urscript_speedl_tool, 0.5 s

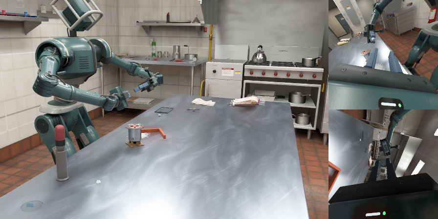R -192 335 1693, 31 1 95, -41 -90 14, 17. L -146 327 1854, -54 14 -83, -69 49 53, 32. Base. Camera 553, 0 24 97, 100 -1 0

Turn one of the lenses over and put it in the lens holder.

speedl(in_tool([-0.037, -0.089, -0.108, 1.23, 0.44, 0.33]), a=5) # right
rq_move(226) # right
speedl(in_tool([-0.118, 0.095, -0.180, -0.58, -0.99, 0.00]), a=5) # left
rq_move(172) # left
set_base([0.000, 0.000, 0.000])
